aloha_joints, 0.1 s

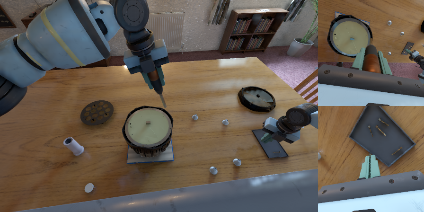R joints 88 81 -102 93 85 -55 54, 382 -537 44, 5 2 -100, -65 -75 -5, 2. L joints 110 11 -76 84 94 -90 73, 491 -43 345, 1 -26 -96, 0 -96 26, 31. Torso joints 470. Base. Camera 149 -10 626, 65 -8 -75, -12 -99 0
[1.919, 0.192, -1.322, 1.459, 1.637, -1.567, 1.276, 0.28, 1.535, 1.418, -1.782, 1.629, 1.486, -0.956, 0.951, 0.02, 0.470, 0.000, 0.000, 0.000]

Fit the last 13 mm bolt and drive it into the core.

[1.832, 0.306, -1.233, 1.696, 1.639, -1.426, 1.386, 0.00, 1.548, 1.466, -1.745, 1.766, 1.472, -0.920, 0.800, 0.00, 0.470, 0.000, 0.000, 0.000]
